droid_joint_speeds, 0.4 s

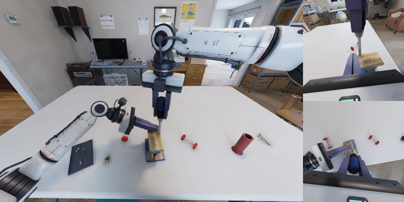R joints 117 14 -99 79 -64 93 84, 472 -37 231, 0 0 -100, -35 -94 0, 30. L joints 45 29 -40 95 92 -67 135, 501 -17 120, 7 -87 -49, -100 -8 0, 2. Torso joints 266. Base. Camera 158 0 496, 84 0 -54, 0 -100 0

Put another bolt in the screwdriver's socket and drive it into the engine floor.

[0.08, -0.04, 0.06, -0.11, 0.06, 0.12, -0.04, 1.00, 0.00, 0.01, 0.00, 0.02, 0.00, 0.00, 0.01, 1.00, 0.001, 0.000, 0.000, 0.000]
